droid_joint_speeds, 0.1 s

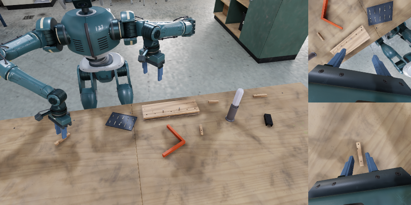R joints 101 30 -123 99 -101 69 117, 495 -182 45, 20 -21 -96, -70 -71 1, 35. L joints 106 65 -85 113 -75 106 1, 391 291 262, 0 0 -100, -77 -64 0, 80. Torso joints 327. Base. Camera 1138 188 819, -70 10 -70, 16 99 -2

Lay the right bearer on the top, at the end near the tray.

[-0.01, 0.00, 0.00, 0.03, -0.05, 0.01, 0.14, 0.68, 0.00, 0.00, 0.00, 0.01, 0.00, 0.00, 0.01, 0.28, 0.000, 0.000, 0.000, 0.00]
